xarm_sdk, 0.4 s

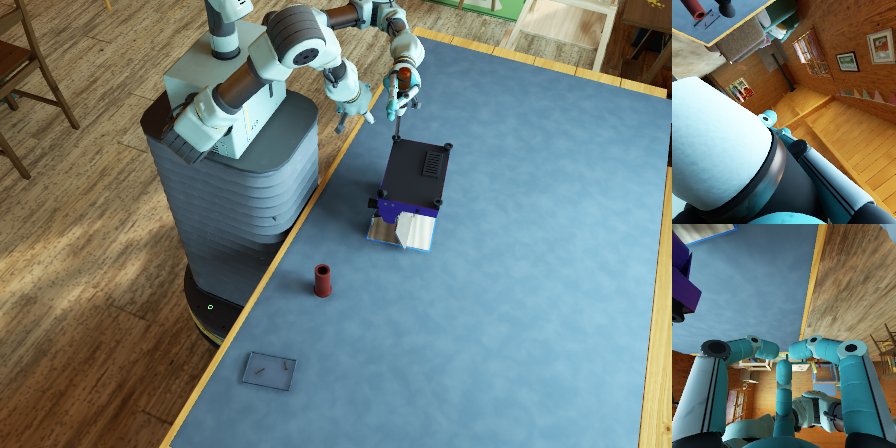R 307 192 994, 3 58 -82, -84 45 29, 13, tips 0 -15 132, 13 8 132, -13 8 132. L 435 88 1122, 23 -97 -1, 97 23 1, 22, tips 0 -20 140, 12 -12 155, -18 -10 156. Base. Camera 718 -947 2034, -24 57 -79, 92 40 1
right.set_servo_cartesian([306.5, 192.2, 994.2, 160.5, 30.0, -128.3])
right.set_gripper_position(81)
right.move_thumb(0.0, -14.6, 132.4)
right.move_index(12.8, 7.5, 132.2)
right.move_middle(-12.7, 7.6, 132.1)
left.set_servo_cartesian([434.6, 87.5, 1122.3, 125.8, 89.0, 49.2])
left.set_gripper_position(134)
left.move_thumb(0.0, -19.9, 139.8)
left.move_index(12.3, -11.9, 155.1)
left.move_middle(-18.0, -9.8, 156.5)
base.move(0.0, 0.0, 0.0)

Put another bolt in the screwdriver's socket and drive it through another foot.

right.set_servo_cartesian([306.5, 192.1, 994.3, 160.5, 30.0, -128.2])
right.move_thumb(0.0, -14.7, 132.5)
right.move_index(12.8, 7.6, 132.2)
right.move_middle(-12.8, 7.7, 132.1)
left.set_servo_cartesian([432.6, 91.8, 1117.7, 139.9, 88.7, 63.2])
left.set_gripper_position(165)
left.move_thumb(8.0, -35.0, 127.8)
left.move_index(14.3, -3.9, 155.1)
left.move_middle(-15.8, 0.2, 155.2)
base.move(0.0, 0.2, 0.0)
